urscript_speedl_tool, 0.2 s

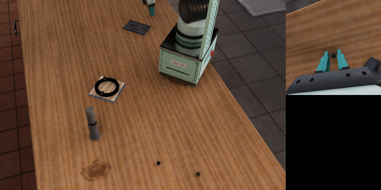R 63 1145 1718, 18 98 4, 20 0 -98, 26. Camera 1928, 0 75 66, 100 0 0

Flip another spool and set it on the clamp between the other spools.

speedl(in_tool([-0.008, -0.003, -0.009, -0.01, 0.72, 0.04]), a=5)
rq_move(185)
